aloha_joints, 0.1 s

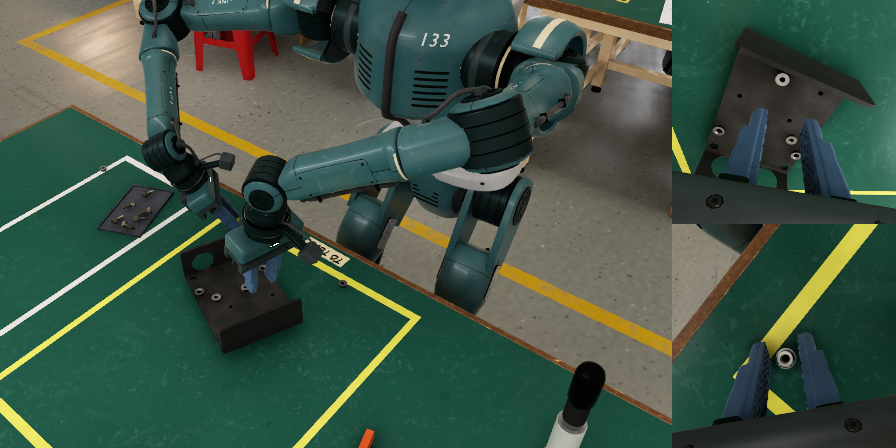R joints 80 65 -111 108 -72 69 -106, 310 -253 15, -39 32 -87, 64 77 0, 23. L joints 107 11 -120 88 -66 56 -36, 469 -16 123, 0 -19 -98, 98 -20 4, 27. Torso joints 350. Base. Camera 964 535 867, -59 -47 -65, -62 79 -1
[1.867, 0.192, -2.088, 1.527, -1.151, 0.972, -0.633, 0.25, 1.403, 1.133, -1.932, 1.883, -1.254, 1.200, -1.854, 0.21, 0.350, 0.000, 0.000, 0.000]

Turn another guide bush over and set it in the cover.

[1.851, 0.346, -2.070, 1.632, -1.116, 0.803, -0.565, 0.25, 1.394, 1.128, -1.933, 1.874, -1.252, 1.193, -1.862, 0.21, 0.352, 0.000, 0.000, 0.000]
